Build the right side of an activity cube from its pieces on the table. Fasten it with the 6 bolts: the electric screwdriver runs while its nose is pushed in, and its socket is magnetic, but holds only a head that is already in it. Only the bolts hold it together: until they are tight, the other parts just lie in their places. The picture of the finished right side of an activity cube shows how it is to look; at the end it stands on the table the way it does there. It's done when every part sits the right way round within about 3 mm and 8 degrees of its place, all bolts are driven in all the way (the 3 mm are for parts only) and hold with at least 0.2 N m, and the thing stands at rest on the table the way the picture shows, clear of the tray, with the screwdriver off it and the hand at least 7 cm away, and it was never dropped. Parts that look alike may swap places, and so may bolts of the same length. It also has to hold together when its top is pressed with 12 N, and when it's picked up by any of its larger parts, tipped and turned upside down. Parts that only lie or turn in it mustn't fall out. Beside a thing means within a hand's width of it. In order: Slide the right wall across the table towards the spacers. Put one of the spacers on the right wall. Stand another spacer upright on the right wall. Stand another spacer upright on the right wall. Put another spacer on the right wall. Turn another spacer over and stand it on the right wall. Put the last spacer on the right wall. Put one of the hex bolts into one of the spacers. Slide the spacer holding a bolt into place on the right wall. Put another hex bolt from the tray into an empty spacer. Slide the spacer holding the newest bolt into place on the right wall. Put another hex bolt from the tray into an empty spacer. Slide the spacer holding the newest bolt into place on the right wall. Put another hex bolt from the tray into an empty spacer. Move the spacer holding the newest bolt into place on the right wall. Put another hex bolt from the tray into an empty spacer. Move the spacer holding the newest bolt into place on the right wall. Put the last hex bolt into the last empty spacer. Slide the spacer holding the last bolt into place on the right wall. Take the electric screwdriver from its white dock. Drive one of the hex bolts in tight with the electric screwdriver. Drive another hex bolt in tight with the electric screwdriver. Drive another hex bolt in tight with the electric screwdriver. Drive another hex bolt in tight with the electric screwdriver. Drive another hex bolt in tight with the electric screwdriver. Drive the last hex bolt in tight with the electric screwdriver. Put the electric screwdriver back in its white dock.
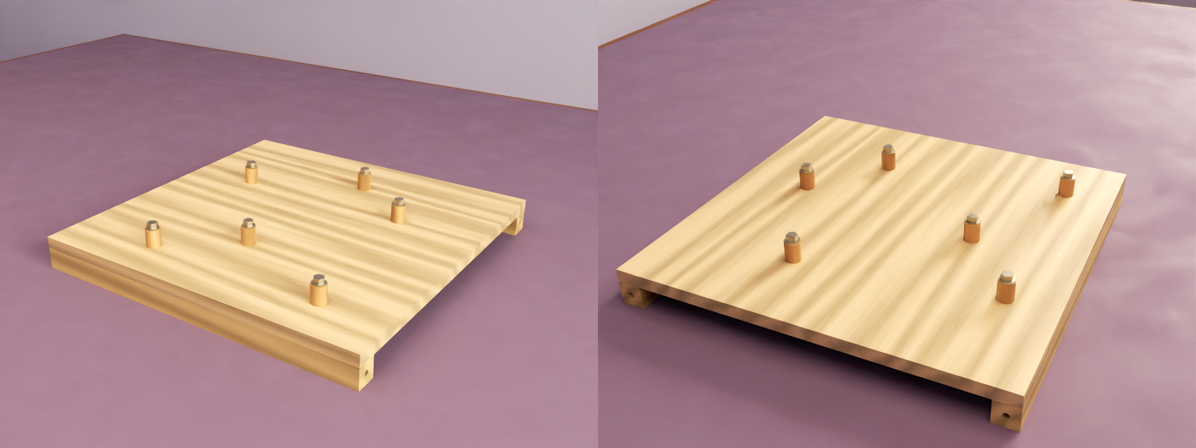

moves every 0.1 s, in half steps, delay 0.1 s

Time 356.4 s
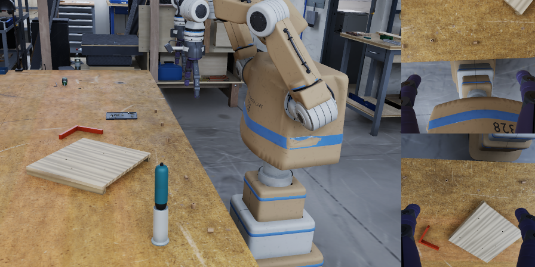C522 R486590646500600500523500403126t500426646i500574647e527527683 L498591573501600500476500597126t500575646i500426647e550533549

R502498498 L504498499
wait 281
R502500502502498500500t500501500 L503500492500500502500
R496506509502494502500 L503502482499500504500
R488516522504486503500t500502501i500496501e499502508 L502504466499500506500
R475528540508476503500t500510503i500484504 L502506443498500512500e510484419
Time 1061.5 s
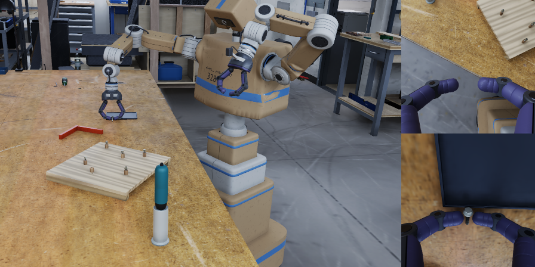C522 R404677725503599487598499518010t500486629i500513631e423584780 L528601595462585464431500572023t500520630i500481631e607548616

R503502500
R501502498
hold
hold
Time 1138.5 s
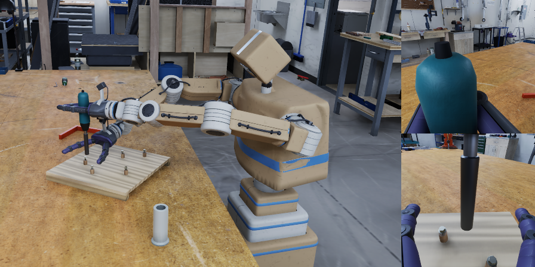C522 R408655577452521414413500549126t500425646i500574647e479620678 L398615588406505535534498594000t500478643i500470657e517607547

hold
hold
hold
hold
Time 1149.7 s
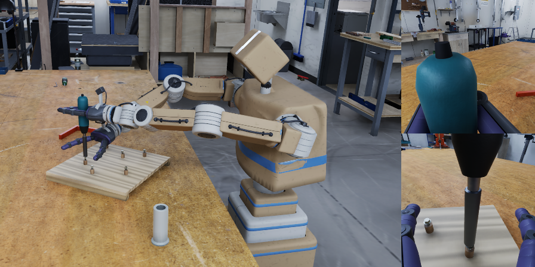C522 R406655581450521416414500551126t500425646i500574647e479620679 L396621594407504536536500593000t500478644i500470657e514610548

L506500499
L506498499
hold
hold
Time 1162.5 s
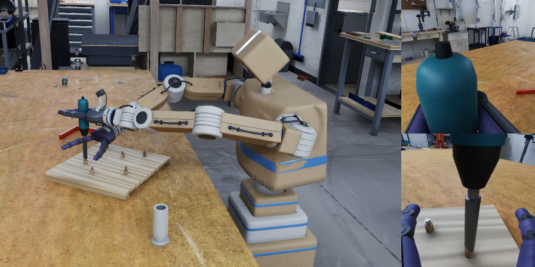C522 R406655581450520416414500551126t500425646i500574647e479620678 L396623594407504536536500593000t500478644i500471657e514611548

Lt501464466i499556482
Lt501464465i499556482
L504506499t501464465i499556482
Lt501464465i499556482
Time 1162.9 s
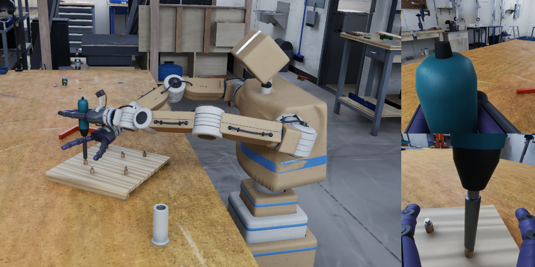C522 R406655581450521416414500551126t500425646i500574647e479621678 L396623594407505536536500593000t500479644i500471657e514611548

Lt501464466i499556482
L504506501t501464466i499556482
L504508501t501464465i499556482
Lt501464465i499556482
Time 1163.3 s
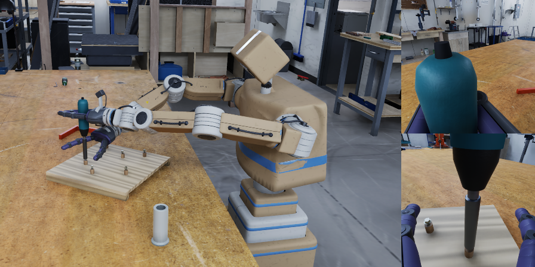C522 R406655581450521416414500551126t500425646i500574647e479621678 L396623594407505536536500593000t500479644i500471657e514611548

Lt501464465i499556482
Lt501464465i499556482
Lt501465466i499556482
Lt501464466i499556482
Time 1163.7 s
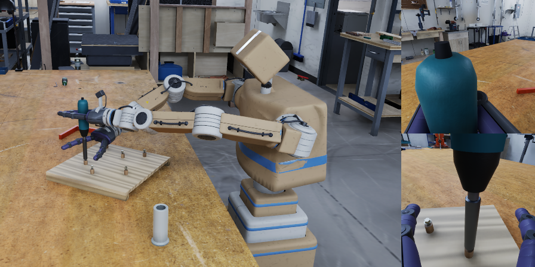C522 R406655581450521416414500551126t500425646i500574647e479621678 L396624594407505536536500593000t500478644i500470657e514612548

Lt501465466i499556482
L506508501t501464465i499556481
Lt501464465i499556482
Lt501464465i499556482
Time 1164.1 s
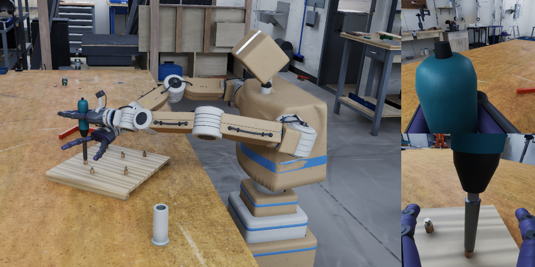C522 R406655581450521416414500551126t500425646i500574647e479620678 L396624594407505536536500593000t500479644i500471657e514612548

L504506499t501464465i499555482
Lt501464466i499556482
L504506499t501464465i499556482
Lt501464465i499556482
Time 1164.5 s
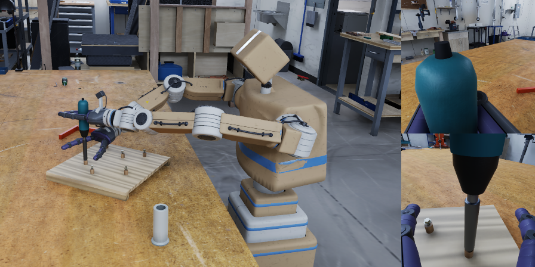C522 R406655581450521416414500551126t500425646i500574647e479621678 L397624594407505536536500593000t500479644i500471657e514612548

L504506499t501464465i499556482
Lt501464465i499556482
L504506501t501464465i499556482
L504506501t501464466i499556482
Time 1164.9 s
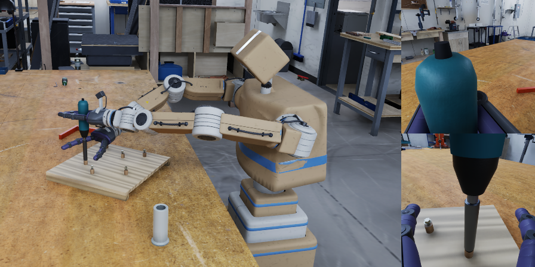C522 R406655581450521416414500551126t500425646i500574647e479620678 L396624594407505536536500593000t500478644i500471657e514612548

Lt501464465i499556482
L504506499t501464465i499556482
Lt501464465i499556482
L504506499t501464465i499556482
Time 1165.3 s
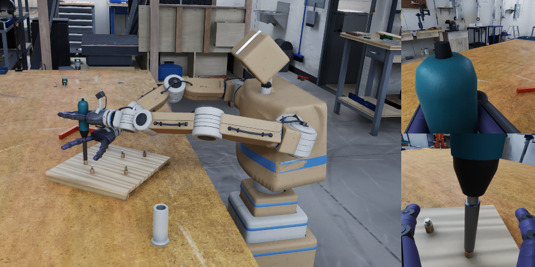C522 R406655581450521416414500551126t500425646i500574647e479620678 L396624594407505536536500593000t500478644i500471657e514612548

L504506501t501464465i499556482
L504508501t501464466i499556482
Lt501464465i499556481
Lt501464465i499556481
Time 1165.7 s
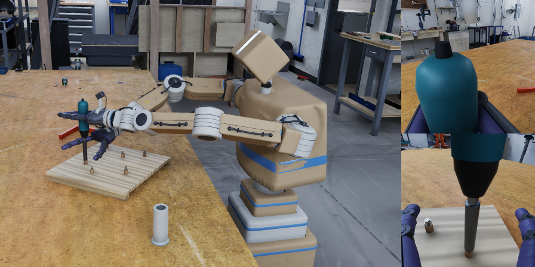C522 R406655581450520416414500551126t500425646i500574647e479620678 L396625594407505536536500593000t500479644i500471657e514612548

Lt501464465i499555482
Lt501464465i499555482
L506502499t501464465i499555482
L506498499t501464465i499555482
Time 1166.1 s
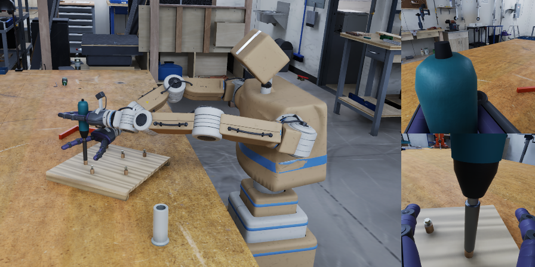C522 R406655581450521416414500551126t500425646i500574647e479621678 L396625594407505536536500593000t500478644i500471657e514612548

L504496499t501464465i499555482
L504494499t501464465i499555482
Lt501464465i499555482
L504496499t501464466i499555482
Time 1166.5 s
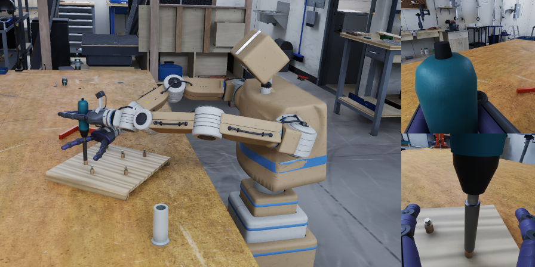C522 R406655581450521416414501551126t500425646i500574647e479620678 L396624594407505536536500593000t500479644i500471657e514611548

Lt501464465i499555482
Lt501464465i499554483
Lt501464465i499554483
Lt501464465i499554483
Lt501464465i499555483
Lt501464466i499555483
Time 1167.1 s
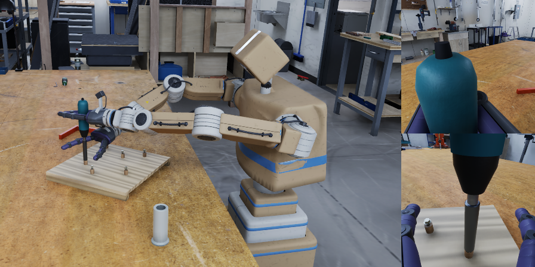C522 R406655581450521416414500551126t500425646i500574647e479620679 L396624594407504536536500593000t500479644i500471657e514612548

Lt501464465i499555483
Lt501464465i499555483
Lt501464465i499555483
Lt501464465i499555483
Lt501464466i499555483
Lt501465466i499555483
Lt501464465i499555482
Lt501464465i499555482
Lt501464466i499555482
Lt501464465i499555483
Lt501464465i499554483
Lt501464465i499554483
Lt501464465i499555483
Lt501464466i499555483
Lt501465466i499555483
Lt501464465i499555483
Lt501464465i499555483
Lt501465466i499555482
Lt501464466i499555482
Lt501465466i499555482
Lt501464465i499555483
Lt501464465i499554483
Lt501464465i499554483
Lt501464466i499555483
Lt501465466i499555483
Lt501464465i499555483
Lt501464465i499555483
Lt501464466i499555482
L506494501t501464466i499555482
L506490501t501464466i499555482
L504484499t501464465i499554483
L504478499t501464466i499553483
L506468501t501464466i499554483
L506460501t501465466i499555483
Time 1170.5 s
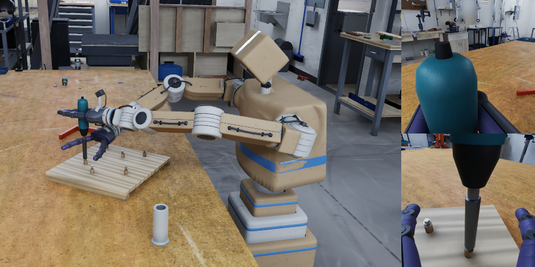C522 R406655581450521416414500551126t500425646i500574647e479620679 L396622594407504536536500593000t500478644i500471657e514610548

L506460499t501464465i499554483
L506468499498500498500t501464466i499555483
L504480499t501464466i499555483
Lt501464465i499555483
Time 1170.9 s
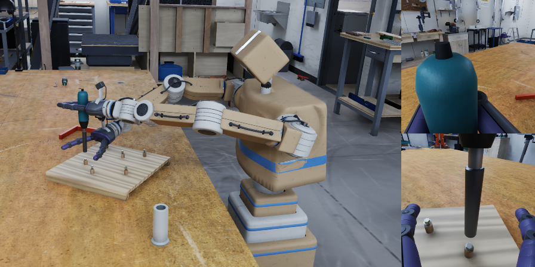C522 R406655581450521416414500551126t500425646i500574647e479620679 L396615594407504536536500593000t500479644i500471657e515607549

L506496501t501464465i499554483
Lt501464466i499555483
Lt501464466i499555483
Lt501465466i499555483
Lt501464465i499555483
Lt501464465i499555483
Lt501465466i499555483
Lt501465466i499555483
Lt501465466i499555482
Lt501465466i499556482
Lt501465466i499555482
Lt501465466i499555482
Lt501465466i499555483
Lt501465466i499555483
Lt501465466i499555483
Lt501465466i499555483
Lt501465466i499555482
Lt501465466i499556482
Lt501465466i499555482
Lt501465466i499555483
Lt501465466i499555483
Lt501465466i499555483
Lt501465466i499555483
Lt501465466i499555482
Lt501465466i499556482
Lt501465466i499555482
Lt501465466i499555483
Lt501465466i499555483
Lt501465466i499555483
Lt501465466i499555483
Lt501465466i499555483
Lt501465466i499556482
Lt501465466i499556482
Lt501465466i499556482
Lt501465466i499556482
Lt501465466i499556482
Lt501465466i499556482
Lt501465466i499556482
Lt501465466i499556482
Lt501465466i499556482
Lt501465466i499556482
Lt501465466i499556482
Lt501465466i499556482
Lt501465466i499556482
Lt501465466i499556482
Lt501465466i499556482
Lt501465466i499556482
Lt501465466i499556482
Lt501465466i499556482
Lt501465466i499556482
Lt501465466i499556482
Lt501465466i499556482
Lt501465466i499556482
Lt501465466i499556482
Lt501465466i499556482
Lt501465466i499556482
Lt501465466i499556482
Lt501465466i499556482
Lt501465466i499556482
Lt501465466i499556482
Lt501465466i499556482
Lt501465466i499556482
R507496497 L507496495500502500500t501465466i499556482
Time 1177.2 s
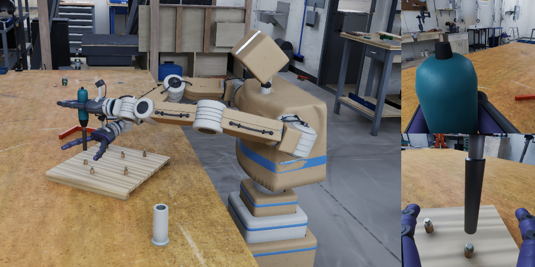C522 R406655581450521416414500551126t500425646i500574647e479620679 L396615594407504536536500593000t500478644i500470657e515607549

R510496490 L512496490500506500500t501465466i499556482
R517496477 L522496478498514498500t501465466i499556482
R525496462 L534494460498524498500t501465466i499556482
R534494449500502500500 L542496447498532498500t501465466i499556482
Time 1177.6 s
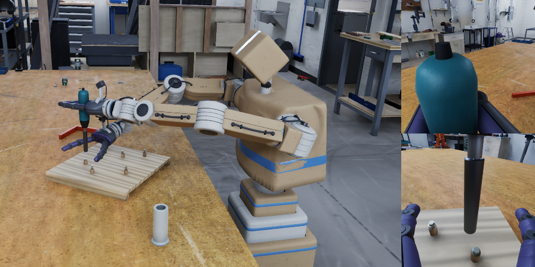C522 R409655576450520416414501551126t500425646i500574647e480620675 L400614590411505545545500589000t500478644i500470657e517606541

R537494446 L547496444498534500500t501465466i499556482
R531496451 L543496453498530500500t501465466i499556482
R523496466 L532496467500522500500t501465466i499556482
R515496483 L521496484498514500500t501465466i499556482
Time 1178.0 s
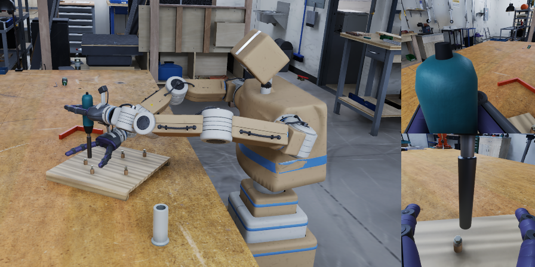C522 R414655566449521416415501552126t500425646i500574647e482620669 L408615580421504561561500579000t500478644i500470657e520608530

R509496496 L511496494498508500500t501465466i499556482
Lt501465466i499556482
Lt501465466i499556482
Lt501465466i499556482
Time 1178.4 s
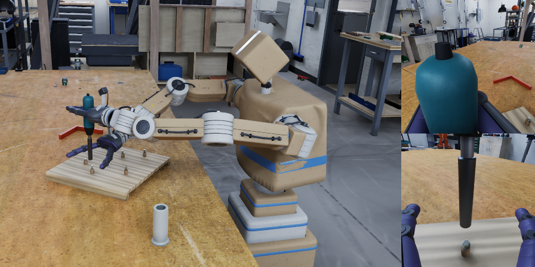C522 R415655565449521416415501552126t500425646i500574647e482620668 L409615579423505564564500577000t500478644i500470657e520609529

Lt501465466i499556482
Lt501465466i499556482
Lt501465466i499556482
Lt501465466i499556482
Lt501465466i499556482
Lt501465466i499556482
Lt501465466i499556482
Lt501465466i499556482
Lt501465466i499556482
Lt501465466i499556482
Lt501465466i499556481
Lt501465466i499556481
Lt501465466i499556482
Lt501465466i499556482
Lt501465466i499556482
Lt501465466i499556482
Lt501465466i499556482
Lt501465466i499556482
Lt501465466i499556482
Lt501465466i499556482
Lt501465466i499556482
Lt501465466i499556482
Lt501465466i499556482
Lt501465466i499556482
Lt501465466i499556482
Lt501465466i499556482
Lt501465466i499556482
Lt501465466i499556482
Lt501465466i499556482
Lt501465466i499556482
Lt501465466i499556482
Lt501465466i499556482
Lt501465466i499556482
Lt501465466i499556482
Lt501465466i499556482
Lt501465466i499556482
Lt501465466i499556482
Lt501465466i499556482
Lt501465466i499556482
Lt501465466i499556482
Lt501465466i499556482
Lt501465466i499556482
Lt501465466i499556482
Lt501465466i499556482
Lt501465466i499556482
Lt501465466i499556482
Lt501465466i499555482
Lt501465466i499555482
Lt501465466i499555482
Lt501465466i499555483
Lt501465466i499555483
Lt501465466i499555483
L505498505t501465466i499555483
L506500509498502498500t501465466i499556483
L508504514t501465466i499556483
L508508512t501465466i499556482
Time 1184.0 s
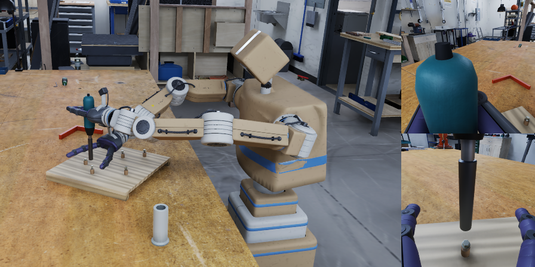C522 R415655565449521416415501552126t500425646i500574647e482620668 L409615581424505565565500576000t500478643i500470658e520609529

L507514507t501465466i499556482
L505516505t501465466i499556482
L504516503t501465466i499556482
L504510503498502500500t501465466i499556482
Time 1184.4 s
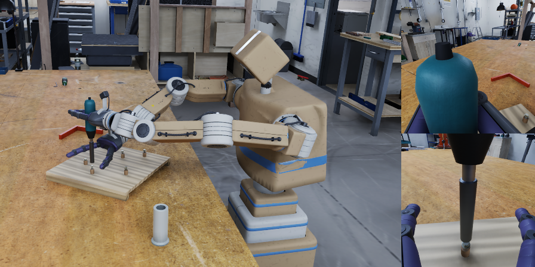C522 R415655565449521416415501552126t500425646i500574647e482620668 L409619581424505565565500576000t500478644i500470657e520610529

L504504501t501465466i499556482
Lt501465466i499556482
Lt501465466i499556482
Lt501465466i499556482
Lt501465466i499556482
Lt501465466i499556482
Lt501465466i499556482
Lt501465466i499556482
Lt501465466i499556481
Lt501465466i499556481
Lt501465466i499556481
Lt501465466i499556482
Lt501465466i499556482
Lt501465466i499556482
Lt501465466i499556482
Lt501465466i499556482
Lt501465466i499556482
Lt501465466i499556482
Lt501465466i499556482
Lt501465466i499556482
Lt501465466i499556482
Lt501465466i499556482
Lt501465466i499556482
Lt501465466i499556482
Lt501465466i499556482
Lt501465466i499556482
Lt501465466i499556482
Lt501465466i499556482
Lt501465466i499556482
Lt501465466i499556482
Lt501465466i499556482
Lt501465466i499556482
Lt501465466i499556482
Lt501465466i499556482
L504498503t501465466i499556482
Lt501465466i499556482
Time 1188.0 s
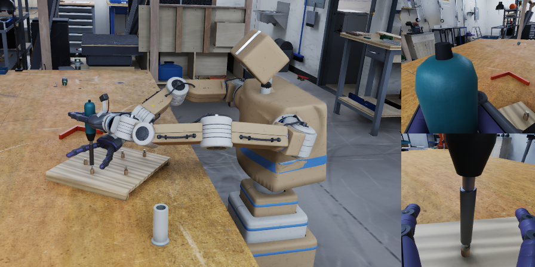C522 R415655565449521416415501552126t500425646i500574647e482620668 L409620581424505565565500576000t500478643i500470657e519611529

L505500505t501465466i499556482
L506500503t501465466i499556482
L504502501t501465466i499556482
L504500501t501465466i499556482
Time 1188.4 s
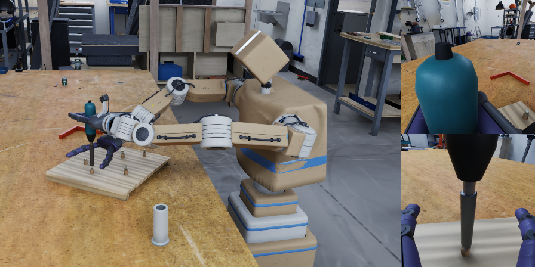C522 R415655565449521416415501552126t500425646i500574647e482620668 L409621582424505565565500576000t500478643i500470657e519612529

Lt501465466i499556482
Lt501465466i499556482
Lt501465466i499556482
Lt501465466i499556482
Lt501465466i499556482
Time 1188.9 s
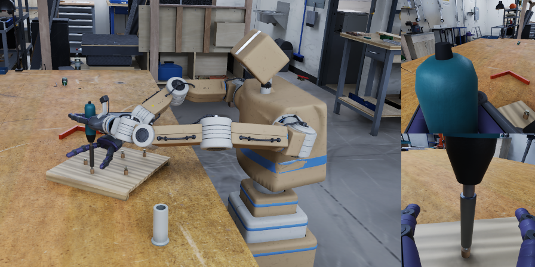C522 R415655565449521416415501552126t500425646i500574647e482620668 L409622582424505565565500576000t500478643i500470657e519612529

Lt501465466i499556482
Lt501465466i499556482
Lt501465466i499556482
Lt501465466i499556482
Lt501465466i499556482
Lt501465466i499556482
Lt501465466i499556482
Lt501465466i499556482
Lt501465466i499556482
Lt501465466i499556482
Lt501465466i499556482
Lt501465466i499556482
Lt501465466i499556482
Lt501465466i499556482
Lt501465466i499556482
Lt501465466i499556482
Lt501465466i499556482
Lt501465466i499556482
Lt501465466i499556482
Lt501465466i499556482
Lt501465466i499556482
Lt501465466i499556482
Lt501465466i499556482
Lt501465466i499556482
Lt501465466i499556482
Lt501465466i499556482
Lt501465466i499556482
Lt501465466i499556482
Lt501465466i499556482
Lt501465466i499556482
Lt501465466i499556482
Lt501465466i499556482
Lt501465466i499556482
Lt501465466i499556482
Lt501465466i499556482
Lt501465466i499556482
Lt501465466i499556482
Lt501465466i499556482
Lt501465466i499556482
Lt501465466i499556482
Lt501465466i499556482
Lt501465466i499556482
Lt501465466i499556482
Lt501465466i499556482
Lt501465466i499556482
Lt501465466i499556482
Lt501465466i499556482
Lt501465466i499556482
Lt501465466i499556482
Lt501465466i499556482
Lt501465466i499556482
Lt501465466i499556482
Lt501465466i499556482
Lt501465466i499556482
Lt501465466i499556482
Lt501465466i499556482
Lt501465466i499556482
Lt501465466i499556482
Lt501465466i499556482
Lt501465466i499556482
Lt501465466i499556482
Lt501465466i499556482
Lt501465466i499556482
Lt501465466i499556482
Lt501465466i499556482
Lt501465466i499556482
Lt501465466i499556482
Lt501465466i499556482
Lt501465466i499556482
Lt501465466i499556482
Lt501465466i499556482
Lt501465466i499556482
Lt501465466i499556482
Lt501465466i499556482
Lt501465466i499556482
Lt501465466i499556482
Lt501465466i499556482
Lt501465466i499556482
L504496501t501465466i499556482
L504496499t501465466i499556482
Lt501465466i499556482
Lt501465466i499556482
Lt501465466i499556482
L506498503t501465466i499556482
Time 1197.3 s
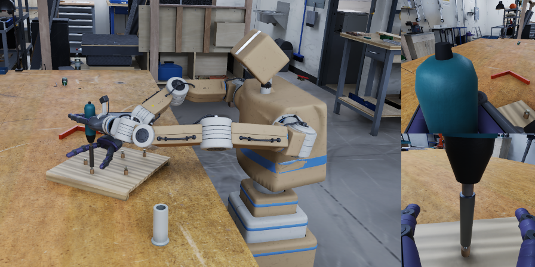C522 R415655565449521416415501552126t500425646i500574647e482620668 L409622581424505565565500576000t500478643i500470657e519612529

Lt501465466i499556482
L504498501t501465466i499556482
L504498501t501465466i499556482
L504498503t501465466i499556482
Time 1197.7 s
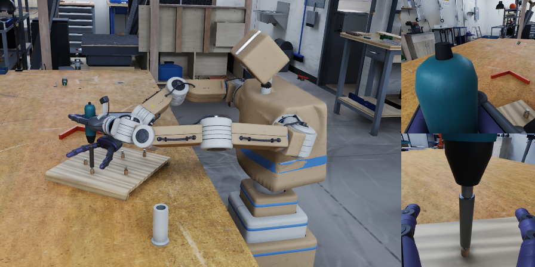C522 R415655565449521416415501552126t500425646i500574647e482620668 L409622581424505565565500576000t500478643i500470657e519612528

Lt501465466i499556482
Lt501465466i499556482
Lt501465466i499556482
Lt501465466i499556482
Lt501465466i499556482
Lt501465466i499556482
Lt501465466i499556482
Lt501465466i499556482
Lt501465466i499556482
Lt501465466i499556482
Lt501465466i499556482
Lt501465466i499556482
Lt501465466i499556482
Lt501465466i499556482
Lt501465466i499556482
Lt501465466i499556482
Lt501465466i499556482
Lt501465466i499556482
Lt501465466i499556482
Lt501465466i499556482
Lt501465466i499556482
Lt501465466i499556482
Lt501465466i499556482
Lt501465466i499556482
Lt501465466i499556482
Lt501465466i499556482
Lt501465466i499556482
Lt501465466i499556482
Lt501465466i499556482
Lt501465466i499556482
Lt501465466i499556482
Lt501465466i499556482
Lt501465466i499556482
Lt501465466i499556482
L504498501t501465466i499556482
L504500501t501465466i499556482
L504504501t501465466i499556482
L504508503t501465466i499556482
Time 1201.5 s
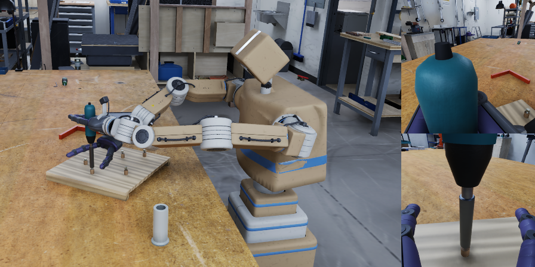C522 R415655565449521416415501552126t500425646i500574647e482620668 L409623581424505565565501576000t500478643i500470657e519612529

L504510503t501465466i499556482
Lt501465466i499556482
Lt501465466i499556482
L504506501t501465466i499556482
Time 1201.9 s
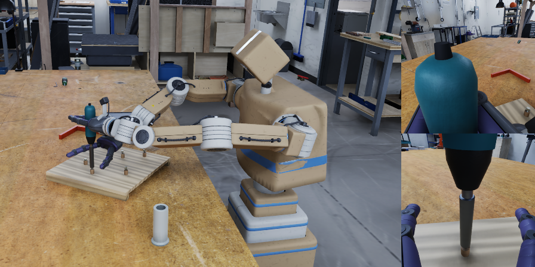C522 R415655565449521416415501552126t500425646i500574647e482620668 L409623581424506565565501576000t500478643i500470657e519613529

Lt501465466i499556482
Lt501465466i499556482
L504506503t501465466i499556482
Lt501465466i499556482
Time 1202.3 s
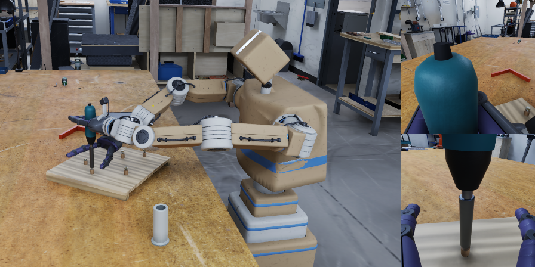C522 R415655565449521416415501552126t500425646i500574647e482621668 L409623581424506565565501576000t500478643i500470657e519613529

L504506503t501465466i499556482
Lt501465466i499556482
L504506501t501465466i499556482
Lt501465466i499556482
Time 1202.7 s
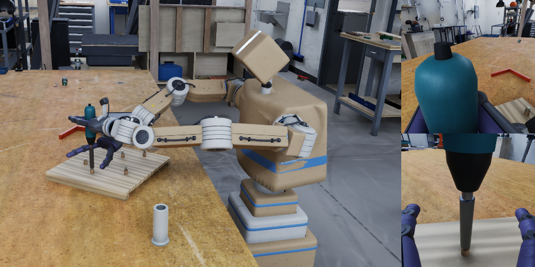C522 R415655565449521416415501552126t500425646i500574647e482621668 L409624581424506565565501576000t500478643i500470657e519613529

Lt501465466i499556482
L504506503t501465466i499556482
Lt501465466i499556482
Lt501465466i499556482
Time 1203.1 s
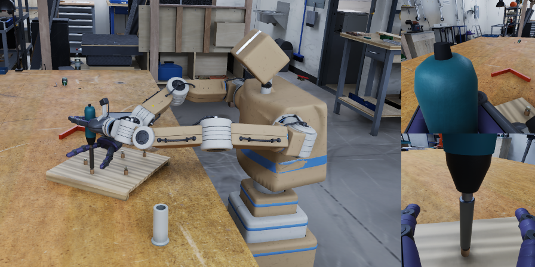C522 R415655565449521416415501552126t500425646i500574647e482621668 L409624581424506565565501576000t500478643i500470657e519613529

L504506501t501465466i499556482
Lt501465466i499556482
Lt501465466i499556482
L504506503t501465466i499556482
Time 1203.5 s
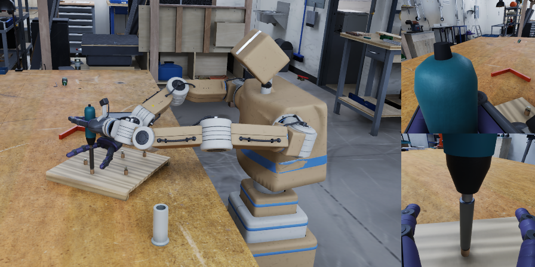C522 R415655565449521416415501552126t500425646i500574647e482620668 L409624581424506565565501576000t500478643i500470657e519613529

Lt501465466i499556482
Lt501465466i499556482
L504506501t501465466i499556482
Lt501465466i499556482
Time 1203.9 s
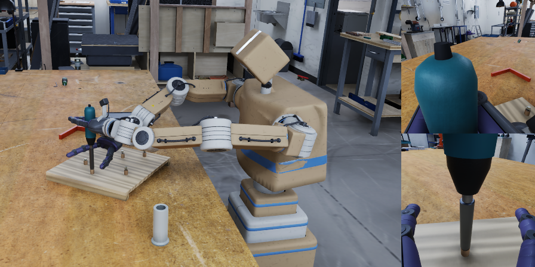C522 R415655565449521416415501552126t500425646i500574647e482620668 L409624581424506565565501576000t500478643i500470657e519613529

L504506501t501465466i499556482
Lt501465466i499556482
L504506503t501465466i499556482
L504508503t501465466i499556482
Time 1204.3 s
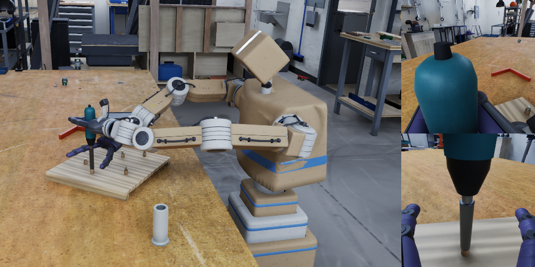C522 R415655565449521416415501552126t500425646i500574647e482620668 L409625581424506565565501576000t500478643i500470657e519613529

Lt501465466i499556482
Lt501465466i499556482
Lt501465466i499556482
L506506503t501465466i499556482
